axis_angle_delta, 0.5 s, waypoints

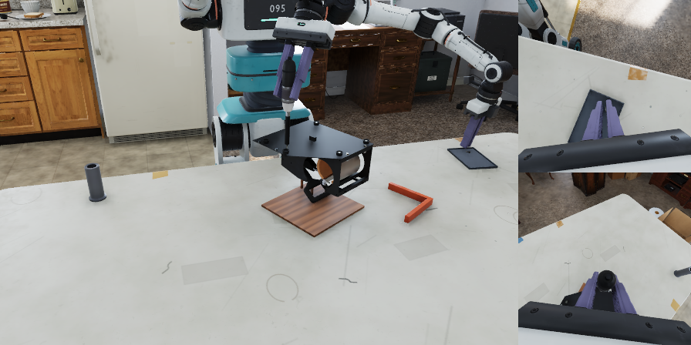R 590 -97 344, 39 -38 -84, -69 -72 0, 30. L 331 622 35, -18 -6 -98, -41 91 1, 9. Base. Camera 1528 -378 659, -86 20 -47, 23 97 0

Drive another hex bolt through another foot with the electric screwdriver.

right position: 0.0 -0.1 -0.3; gripper: 0.1
left position: 0.0 0.0 0.0; gripper: 1.0
